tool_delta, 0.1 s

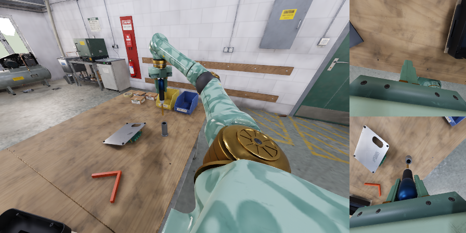R -72 231 609, 0 100 -1, 89 1 45, 35. L -446 369 -275, 1 100 -1, 43 0 90, 0. Base. Head -65 33. Camera 558, 0 55 83, 100 0 0

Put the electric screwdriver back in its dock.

R500501500500500500491 L500500500 B500500500 E501500
